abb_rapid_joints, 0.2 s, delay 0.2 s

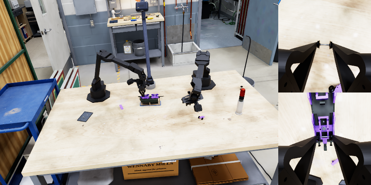R joints 63 19 90 0 71 -19, 260 -82 91, 1 0 -100, 99 -14 1, 32. L joints 24 36 74 18 98 32, 415 246 63, -53 -9 -84, -17 98 0, 32. Camera 1719 -132 1003, -85 1 -52, 7 99 -9
T_ROB_R: MoveAbsJ [62.9,18.7,90.4,-0.4,70.9,-19.3], vmax, fine, tool0;
T_ROB_R: g_MoveTo 31.8;
T_ROB_L: MoveAbsJ [23.8,36.0,73.8,17.7,98.0,31.9], vmax, fine, tool0;
T_ROB_L: g_MoveTo 31.8;

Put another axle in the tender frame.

T_ROB_R: MoveAbsJ [62.8,18.6,90.6,-0.3,70.6,-19.3], vmax, fine, tool0;
T_ROB_R: g_MoveTo 46.8;
T_ROB_L: g_MoveTo 28.7;
